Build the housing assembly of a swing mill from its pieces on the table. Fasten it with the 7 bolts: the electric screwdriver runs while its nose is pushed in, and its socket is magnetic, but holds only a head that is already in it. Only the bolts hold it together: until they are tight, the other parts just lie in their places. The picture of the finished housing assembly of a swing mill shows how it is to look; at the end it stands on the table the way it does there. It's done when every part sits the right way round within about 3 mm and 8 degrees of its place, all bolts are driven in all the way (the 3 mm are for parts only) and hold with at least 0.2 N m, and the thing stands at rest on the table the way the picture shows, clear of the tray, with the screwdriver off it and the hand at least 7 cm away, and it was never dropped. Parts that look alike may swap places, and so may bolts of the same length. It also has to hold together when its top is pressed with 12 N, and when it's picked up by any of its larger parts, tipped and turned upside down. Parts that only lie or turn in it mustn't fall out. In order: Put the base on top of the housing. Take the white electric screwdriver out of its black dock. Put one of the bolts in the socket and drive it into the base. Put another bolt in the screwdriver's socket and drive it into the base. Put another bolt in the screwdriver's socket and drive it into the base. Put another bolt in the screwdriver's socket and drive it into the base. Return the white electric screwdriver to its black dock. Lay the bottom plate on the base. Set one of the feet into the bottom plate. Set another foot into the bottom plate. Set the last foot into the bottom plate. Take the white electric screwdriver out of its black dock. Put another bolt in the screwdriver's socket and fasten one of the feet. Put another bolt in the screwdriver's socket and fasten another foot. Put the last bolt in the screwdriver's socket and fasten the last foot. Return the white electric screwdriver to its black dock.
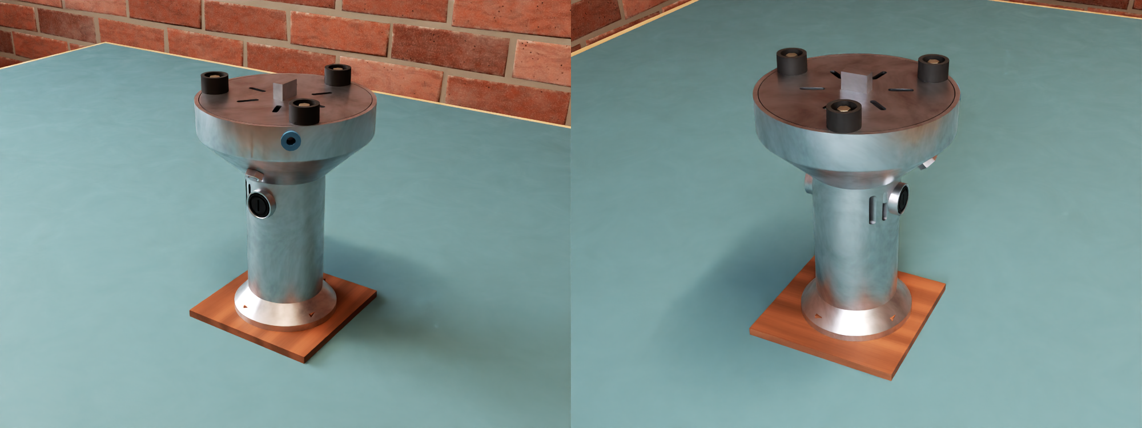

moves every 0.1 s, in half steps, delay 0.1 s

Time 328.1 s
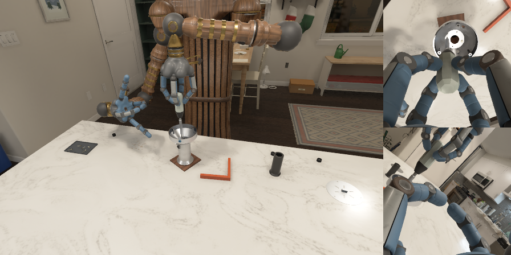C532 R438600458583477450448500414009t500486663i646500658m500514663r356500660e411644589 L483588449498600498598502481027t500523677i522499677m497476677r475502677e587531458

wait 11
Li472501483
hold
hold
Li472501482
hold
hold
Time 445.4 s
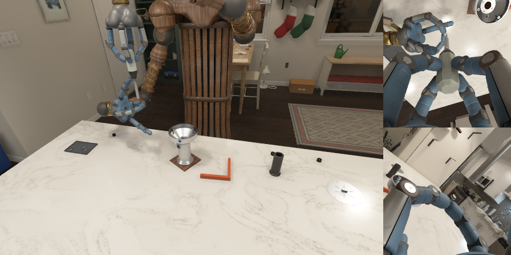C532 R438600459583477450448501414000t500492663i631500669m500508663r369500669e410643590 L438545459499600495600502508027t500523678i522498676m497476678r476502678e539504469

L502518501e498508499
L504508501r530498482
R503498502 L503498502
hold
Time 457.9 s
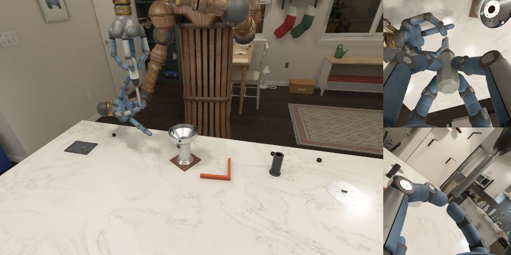C532 R438600459583477450448501414008t500487663i639500664m500514663r362500664e410644590 L438553459499600496599502511027t500523678i522498676m497476678r475502678e540507468

Ri505500496r494500496 L503494502t501478487
Ri504500497 L503484502t501478487
L506474502t501478487i470501480
L527476492497502501500t501478487e518488498
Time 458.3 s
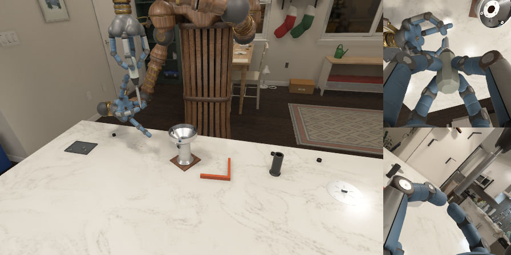C532 R438600459583477450448501414009t500486663i646500658m500514663r354500658e410644590 L438551459499600496599502511027t500523678i522498676m497476678r475502678e540507468

L552488480497508501500t501478487
L575510472500512500500t501478487i470502480e566510478
R504500501 L586530467500514500500t501478487
L587540465500514500500t501478487
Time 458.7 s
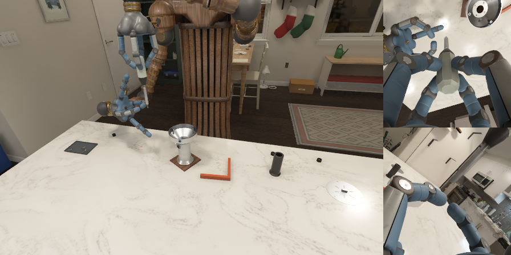C532 R438600459583477450448501414009t500486663i646500657m500514663r354500658e410644590 L448550455498600495600502505027t500523678i522498676m497476678r475502678e550506465

Rr500500499 L584540466501514498500t501478487e580532480
L582540469501514498500t501478487
Rr499500499 L577542473501512498500t501478487e572532487
L569548475500512500500t501478487
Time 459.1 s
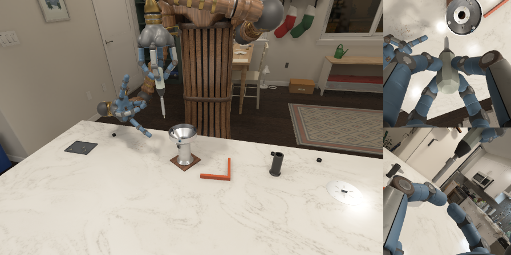C532 R438600459583477450448501414009t500486663i646500657m500514663r355500658e410644590 L468561447497600495600502493027t500523678i522498676m497476678r475502678e569513460

L559554478500512500500t501478487
L545558485501510498500t501478487e541538494
L528560490501508498500t501478487
L512556496500506500500t501478487
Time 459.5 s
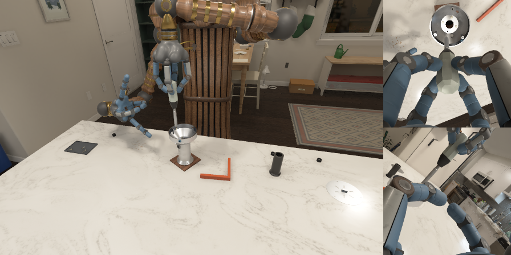C532 R439600459583477450448501414009t500486663i646500657m500514663r354500657e411643590 L479574442497600496599502485027t500523678i522498676m497476678r475502678e582521459

L504554501500506500500t501478487e505530496
L502540501t501478487
L504526501500502500500t501478487
L504510501t501478487
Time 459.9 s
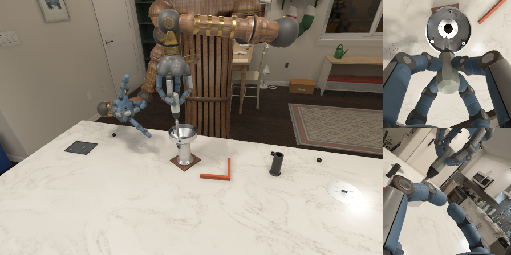C532 R438600459583477450448501414009t500486663i646500657m500514663r354500657e410643590 L480585441497600496598502482027t500523678i522498676m497476678r475502678e584528458

Lt501478487
Lt501478487
L501496503t501478487
Lt501478487
Lt501478487m501530482
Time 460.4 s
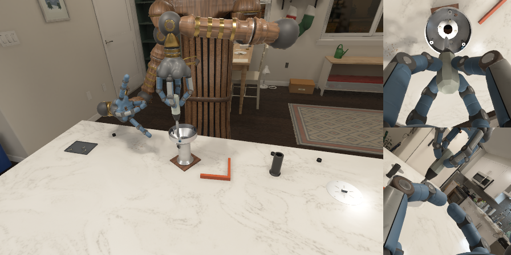C532 R439600459583477450448501414009t500486663i646500657m500514663r354500657e410643590 L480586441497600496598502481027t500523678i522498676m497476678r475502678e584529458

Lt501478487
Lt501478487
L503496502t501478487
Lt501478487
Lt501478487
Lt501478487
Lt501478487
Lt501478487
Lt501478487
Lt501478487
Lt501478487
Lt501478487
hold
Lm502530482
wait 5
Lm502530481
hold
hold
hold
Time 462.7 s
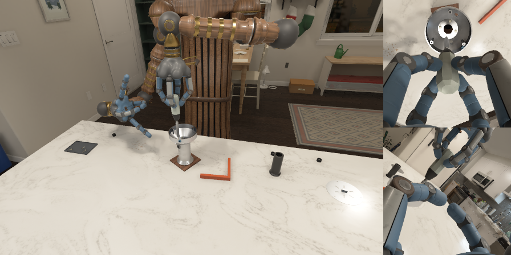C532 R438600459583477450448501414009t500486663i646500657m500514663r354500657e410643590 L480586441497600496598502481027t500523677i522498676m497476678r475502678e584529458

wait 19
L502500501
L502502501
L499504502
L499502502
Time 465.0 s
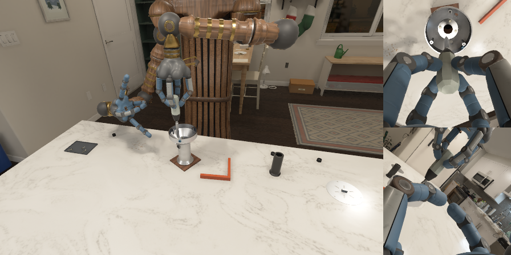C532 R438600459583477450448501414009t500486663i646500657m500514663r354500657e410643590 L480587441497600496598502481027t500523677i522498676m497476678r475502678e584529458

L501500503
hold
hold
Lr530497481
hold
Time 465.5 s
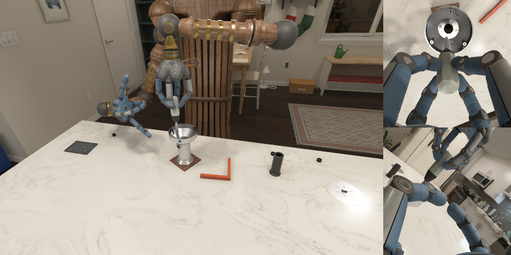C532 R438600459583477450448501414009t500486663i646500657m500514663r354500657e410643590 L479588441497600496598502481027t500523677i522498676m497476678r475502678e584530457

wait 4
Lr530498481
hold
hold
hold
Lm501530481
hold
hold
hold
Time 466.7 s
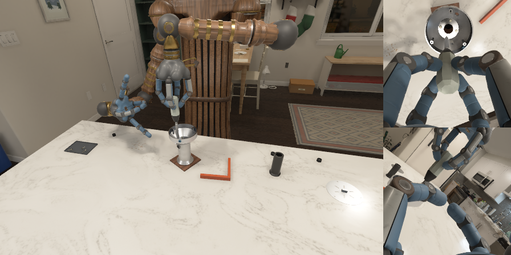C532 R438600459583477450448501414009t500486663i646500657m500514663r354500657e410643590 L479588441497600496598502481027t500523677i522498676m497476678r475502678e584530457

hold
hold
hold
hold
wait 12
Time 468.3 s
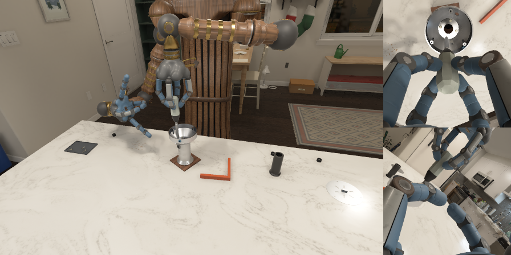C532 R438600459583477450448501414009t500486663i646500657m500514663r354500657e410643590 L479588441497600496598502481027t500523677i522498676m497476678r475502678e584530457

hold
hold
hold
hold
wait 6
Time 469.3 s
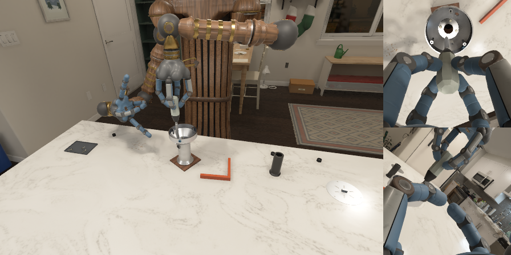C532 R438600459583477450448501414009t500486663i646500657m500514663r354500657e410643590 L479588441497600496598502481027t500523677i522498676m497476678r475502678e584530457

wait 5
L502498501
L503500499
L504502501
hold
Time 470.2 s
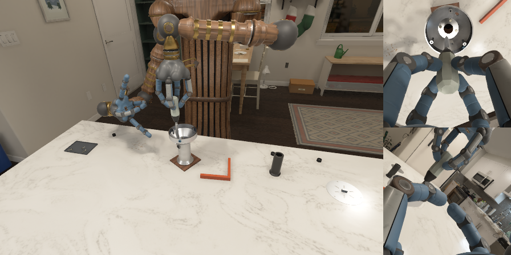C532 R438600459583477450448501414009t500486663i646500657m500514663r354500657e410643590 L479588441497600496598502481027t500523677i522498676m497476678r475502678e583530457

L503498502
hold
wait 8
Lr530499481
hold
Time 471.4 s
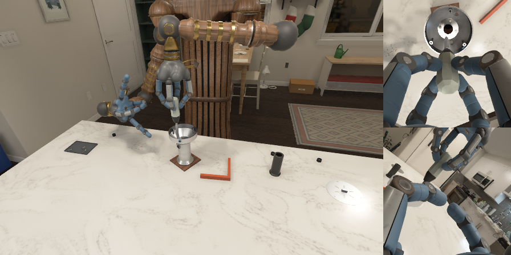C532 R438600459583477450448501414009t500486663i646500657m500514663r354500657e410643590 L479589441497600496598502481027t500523677i522498676m497476678r475502678e584530457

hold
hold
hold
hold
Lr530498481
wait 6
L503498502
L502504501
L502508501
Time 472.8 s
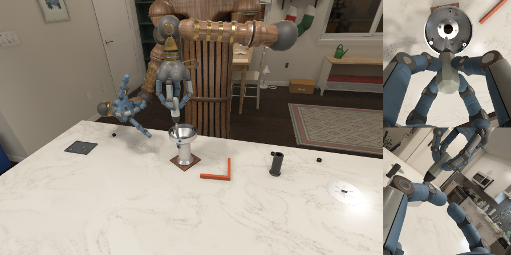C532 R438600459583477450448501414009t500486663i646500657m500514663r354500657e410643590 L479589441497600496598502481027t500523677i522498676m497476678r475502678e584530457

L502508501
L503508502
L503510502
L503512502
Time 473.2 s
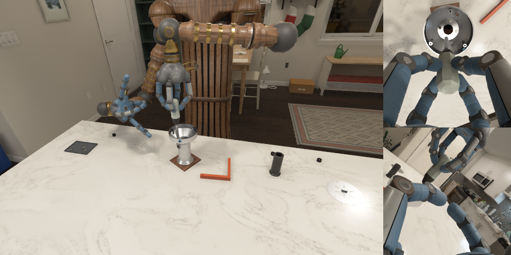C532 R438600459583477450448500414009t500486663i646500657m500514663r354500657e410643590 L479591441497600496598502481027t500523677i521498676m497476678r475502678e584532457

Lm502530481
L502506501
Li471502481
hold
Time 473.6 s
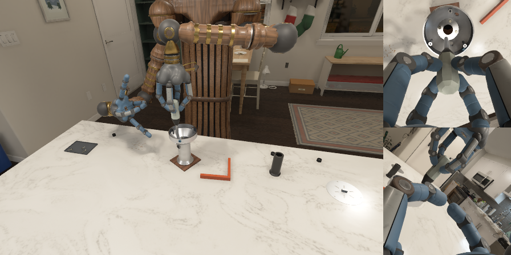C532 R439600459583477450448501414009t500486663i646500657m500514663r354500657e410643590 L479592441497600496598502481027t500523677i521498676m497476678r475502678e584532457

L503508502e491568496
L503510502t500479487
L503514502500500500500
hold
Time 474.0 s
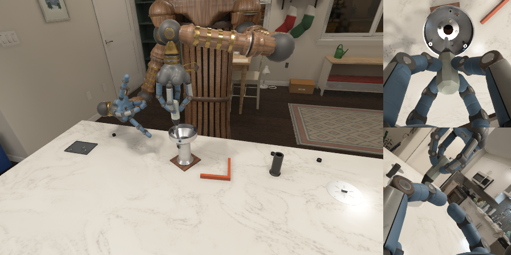C532 R439600459583477450448501414009t500486663i646500657m500514663r354500657e410643590 L479592440497600496598502481027t500522677i521498676m497476678r475502678e583540457

L502510504
L502512501m503530481r531497481
R499498502
R487498508 L503514502
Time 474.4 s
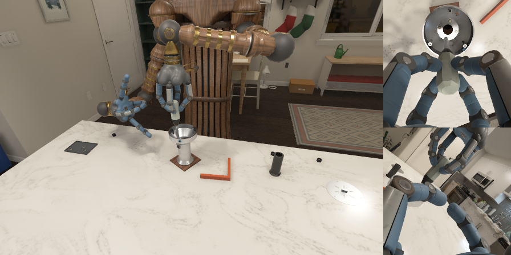C532 R438600459583477450448501414009t500486663i646500657m500514663r354500657e410643590 L479592441497600495598502481027t500522677i521497676m497476677r475502678e583540457

R473498518
R455498530499500502500e484496516
R444498539499500504500t500496500m500504500
R439496543505500511500t500493500m500507500e459480528
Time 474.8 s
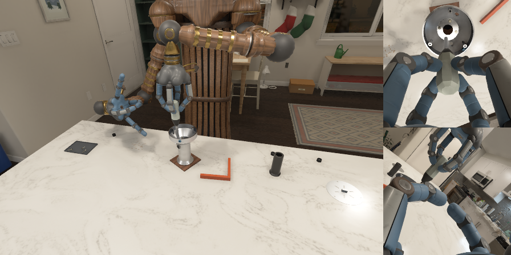C532 R431600464583478449448500415009t500486663i646500657m500514663r354500657e409643592 L479593441497600495598502481027t500522677i521497676m497476677r475502678e583541457

R444496542511500520500t500497500m500503500 L502514501i471503482
R456496535516498526500t500494500m500506500
R468498529518498530500t500495500m500506500
R472498522517500531500t500495500e422446524
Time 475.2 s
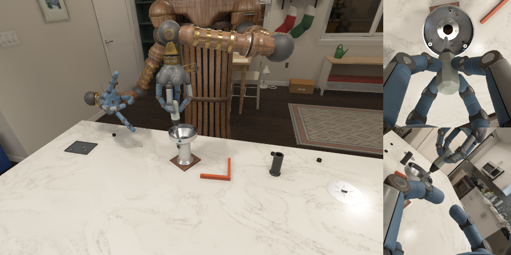C532 R419600472585495448448500414022t500479663i646500657m500520663r354500657e399637599 L479593441497600495598502481027t500522677i521497676m497476677r475502678e582541457

R471498521517500531500
R472498522519500532500 L503514502
R473502525519500532500
R473504525517498531500
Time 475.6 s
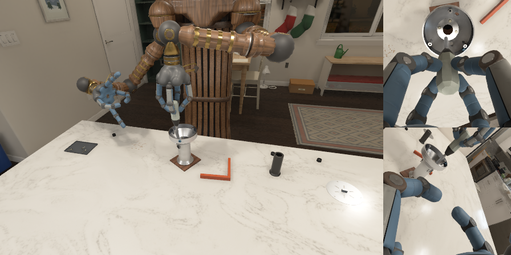C532 R412602476583523449448499415030t500475663i646500657m500525663r354500657e383625604 L479593441497600495598502481027t500522677i521497676m497476677r475502678e583541457

R471504524517500531500
R474504521519500532500e442430511
R474506521519500532500 L503514502
R474508523519498532500
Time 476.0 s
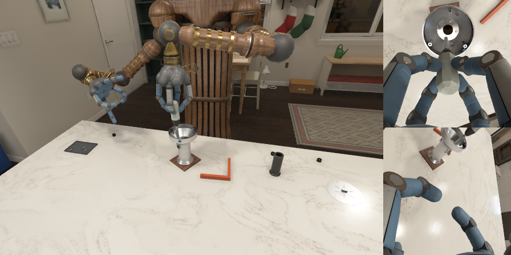C532 R406604481575548454448499414030t500475663i646500657m500525663r354500657e371612608 L479593441497600495598502481027t500522677i521497676m497476677r475502678e583541457

R473512525519498532500 Lr531497481
R473516525519500532500
R473520525519500532500e462438503
R476522525519500532500
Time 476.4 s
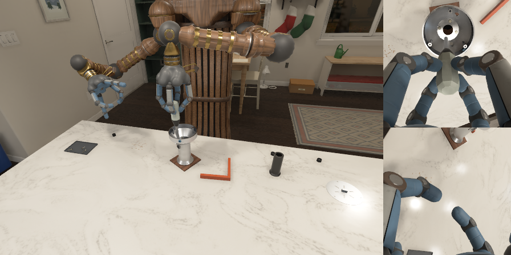C532 R399608487560571463449499414030t500475663i646500657m500525663r354500657e362599609 L479593441497600495598502481027t500522677i521497676m497476677r475502678e583541457

R479524524520498531500 L502514501
R476526525520498531500 Lm503531481
R473530525519500532500
R474532523519500532500e478448490
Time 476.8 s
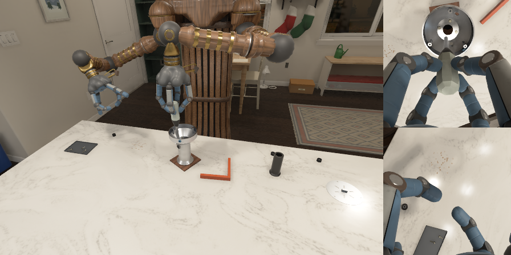C532 R392615493542587475450499413030t500475663i646500657m500525663r354500657e355587609 L479593440497600495598502481027t500522677i521497676m497476677r475502678e583541457

R474534523519500532500
R475536522519498532500
R477542523519498532500
R473550528519500532500 L503514502
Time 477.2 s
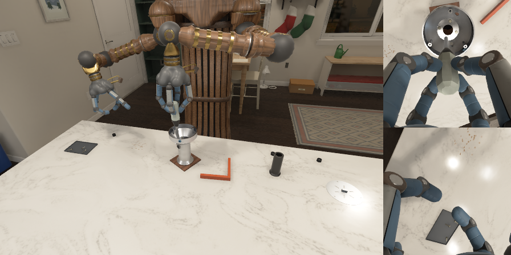C532 R385624498520597488451499413030t500475663i646500657m500525663r354500657e351577607 L479594441497600496598502481027t500522677i521497676m497476677r475502678e583541457

R471560531518500530500e492478487
R466572532512500521500 Li472504482
R465580529508498513500
R476576520 Lm508531481r532493481
